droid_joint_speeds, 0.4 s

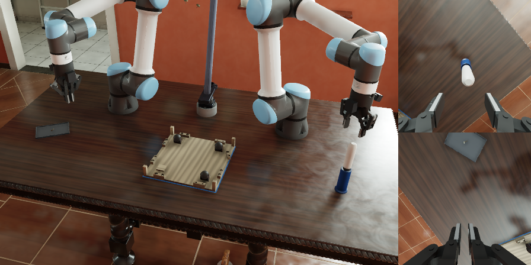R joints -23 -14 113 99 90 -83, 465 -449 276, 0 0 -100, -87 50 0, 11. L joints -48 -12 110 99 90 -94, 426 625 285, 0 1 -100, 71 70 1, 62. Camera 1724 401 1075, -80 -20 -56, -25 97 1

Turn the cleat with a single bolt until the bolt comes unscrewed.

[0.00, 0.00, 0.00, 0.00, 0.00, 0.00, 0.87, 0.15, -0.17, 0.21, 0.03, 0.01, 0.78, 0.27]
